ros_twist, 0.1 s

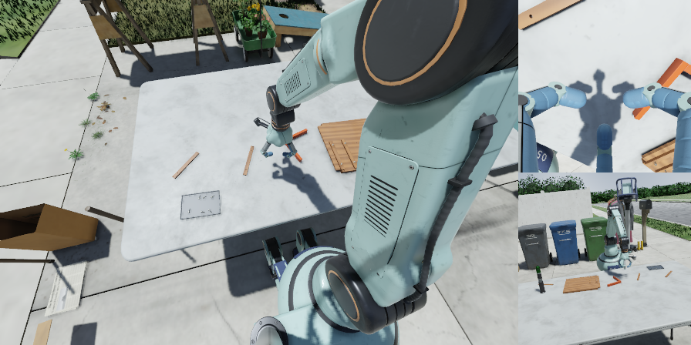R 403 29 89, 0 -3 -100, 23 -97 3, 44, tips 0 -30 133, 26 15 133, -26 15 133. Base. Head -14 62. Camera 41 194 650, 46 -11 -88, -24 -97 0

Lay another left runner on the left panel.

twist: {linear: {x: 0.031, y: 0.226, z: 0.019}, angular: {x: 0.04, y: 0.00, z: 0.23}}
gripper: {position: 0.044}
thumb: {thumb_x: 0.000, thumb_y: 0.000, thumb_z: 0.000}
index: {index_x: 0.000, index_y: 0.000, index_z: 0.000}
middle: {middle_x: 0.000, middle_y: 0.000, middle_z: 0.000}
cmd_vel: {linear: {x: 0.000, y: 0.000}, angular: {z: 0.00}}
head: {pan: 0.00, tilt: 0.00}
